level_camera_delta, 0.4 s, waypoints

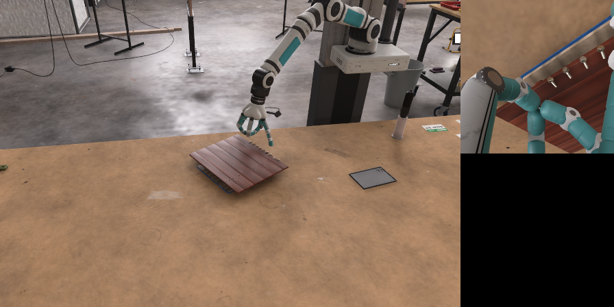R 79 806 1325, -20 96 -17, -76 -26 -60, 5, tips 0 -9 131, 100 -33 139, 7 8 131, -7 8 131, -100 -33 139. Base. Camera 864, 0 56 83, 100 0 0

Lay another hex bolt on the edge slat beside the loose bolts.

R500514500489501513497t500499500i499500500m498498499r502499499l501500501 B500500500
